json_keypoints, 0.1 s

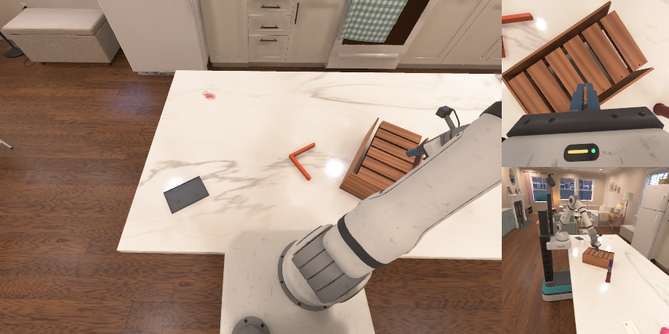R 421 -390 167, 38 14 -92, 45 -89 5, 6. Base. Head 0 58. Camera -8 150 759, 53 0 -85, 0 -100 0
{"arm": {"points": [375.9, -406.1, 277.1, 415.6, -378.1, 166.6, 427.3, -401.3, 168.0]}, "base": [0.0, 0.0, 0.000], "head": [0.001, 1.010]}

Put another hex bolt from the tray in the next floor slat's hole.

{"arm": {"points": [373.4, -434.9, 269.0, 420.3, -408.5, 161.2, 428.9, -426.6, 162.4]}}
